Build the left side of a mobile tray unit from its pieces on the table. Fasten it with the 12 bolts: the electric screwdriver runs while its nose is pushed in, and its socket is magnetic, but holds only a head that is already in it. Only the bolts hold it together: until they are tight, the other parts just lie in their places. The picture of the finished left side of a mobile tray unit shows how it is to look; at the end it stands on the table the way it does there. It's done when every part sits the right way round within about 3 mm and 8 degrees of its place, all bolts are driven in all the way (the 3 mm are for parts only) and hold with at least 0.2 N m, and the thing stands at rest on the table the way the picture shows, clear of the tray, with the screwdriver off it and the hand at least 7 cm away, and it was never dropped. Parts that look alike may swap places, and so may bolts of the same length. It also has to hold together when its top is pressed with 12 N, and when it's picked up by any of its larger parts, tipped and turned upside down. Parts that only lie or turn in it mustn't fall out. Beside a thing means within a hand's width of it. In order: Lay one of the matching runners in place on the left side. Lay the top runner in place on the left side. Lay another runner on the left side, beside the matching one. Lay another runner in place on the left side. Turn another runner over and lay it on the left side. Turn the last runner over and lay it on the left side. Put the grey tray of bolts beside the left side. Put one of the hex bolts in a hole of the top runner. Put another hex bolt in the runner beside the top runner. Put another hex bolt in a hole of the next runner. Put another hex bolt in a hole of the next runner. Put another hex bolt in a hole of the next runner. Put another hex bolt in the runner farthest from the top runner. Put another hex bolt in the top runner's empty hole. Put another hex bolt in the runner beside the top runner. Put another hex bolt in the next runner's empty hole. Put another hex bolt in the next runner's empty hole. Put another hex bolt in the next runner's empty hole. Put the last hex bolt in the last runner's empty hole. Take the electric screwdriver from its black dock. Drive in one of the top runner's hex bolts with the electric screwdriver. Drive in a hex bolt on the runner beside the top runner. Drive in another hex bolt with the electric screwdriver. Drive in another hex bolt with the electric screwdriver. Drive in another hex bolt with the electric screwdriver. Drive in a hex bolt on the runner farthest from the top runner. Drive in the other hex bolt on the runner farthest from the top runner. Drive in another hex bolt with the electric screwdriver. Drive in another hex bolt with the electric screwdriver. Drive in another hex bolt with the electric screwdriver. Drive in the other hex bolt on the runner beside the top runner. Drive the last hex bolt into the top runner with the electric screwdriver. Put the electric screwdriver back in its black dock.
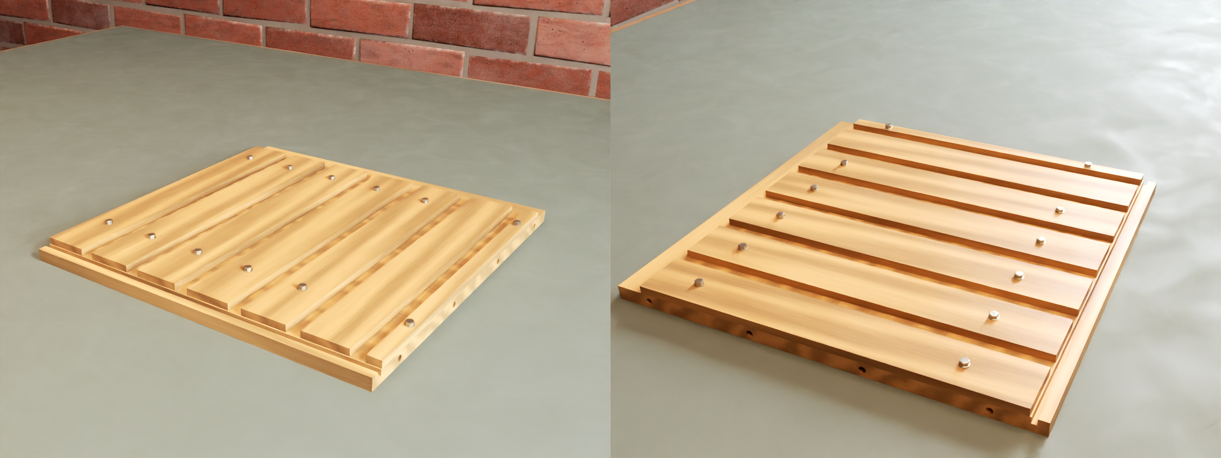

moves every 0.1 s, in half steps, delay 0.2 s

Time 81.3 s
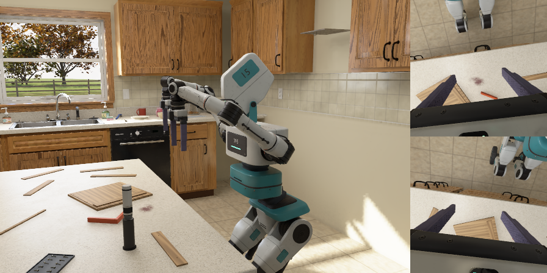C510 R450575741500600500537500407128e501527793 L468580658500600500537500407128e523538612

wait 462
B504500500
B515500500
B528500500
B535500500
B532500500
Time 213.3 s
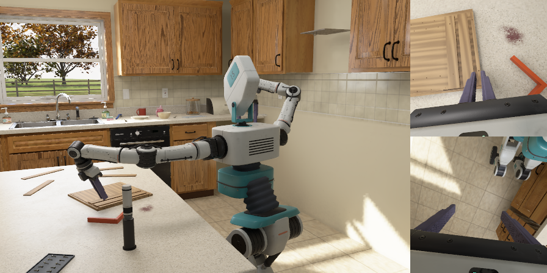C510 R566574820500600499419500441128e628528784 L382636652531590530569501428013e436583625

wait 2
B500500497
R510500499500502500500 L497500512500502500500 B500500485
R530500497500506500500 L491500541500508500500e483498528 B500500468
R550500496500512500500 L488500570500512500500 B500500452
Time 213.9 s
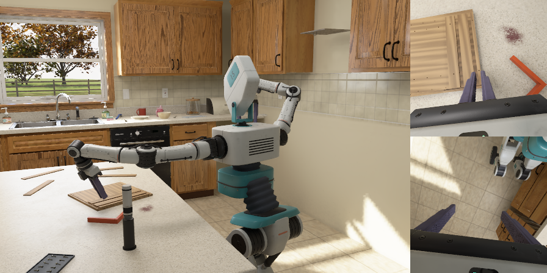C510 R567574820500600499419500442128e630528782 L381636654531590530569501427013e434583627

R555502492500512500500 L491500578498512500500 B500500443
R543502489500510500500 L495500563498510500500 B500500441
R521500493 L498500532 B500500447
R496498500500500500500 L499500494 B500500461
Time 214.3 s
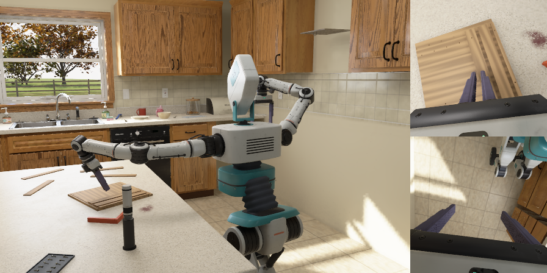C510 R596575814499600500408499462128e653532765 L377636695537590522550500413013e421584660

R471498509500494500500 L495500456500494500500 B500500479
R452500518500488498500 L494502428502488500500 B503500494
R448500520500486498500 L493502424502486500500 B511500501
R462500517500490500500 L495500444500490500500 B522500501
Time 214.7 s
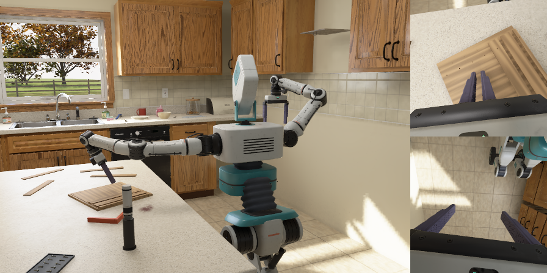C510 R605574810499600500405499470128e654530760 L377635710539590518542500409013e420583665

R481502510 L499500474500496500500 B534500500
R493502507 L501500492 B544500500
L500502498 B552500500
B558500500
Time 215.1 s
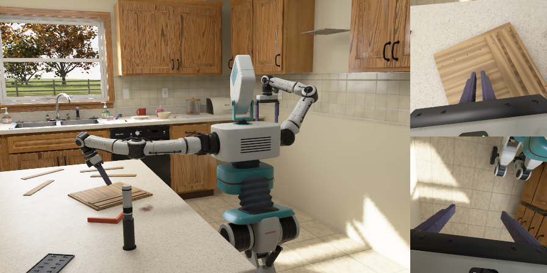C510 R594574824500600500407500464128e644528776 L373635709537590521548501412013e416582671

L500500500 B562500500
B564500500
B563500500
B560500500
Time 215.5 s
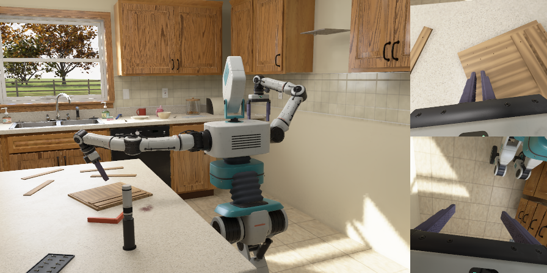C510 R584574849500600500407500464128e634528801 L363636733538590521548500412013e406582697

R500500498 B554500500
B547500500
B539500500
B529500501
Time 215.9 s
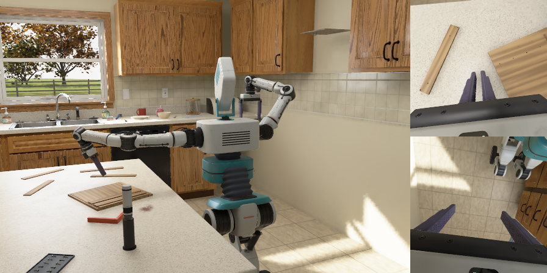C510 R574575873500600500407500464128e625528824 L353636758538590521548500412013e397582720

B517500501
hold
hold
hold
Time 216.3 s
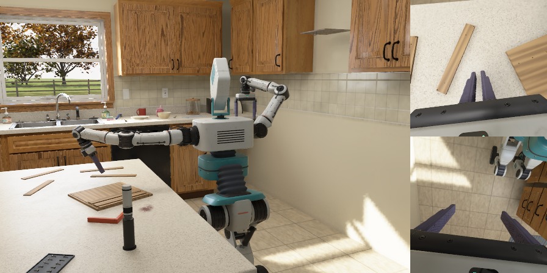C510 R569575883500600500407500463128e622528832 L349636768538590521548500412013e394582728

hold
hold
hold
hold
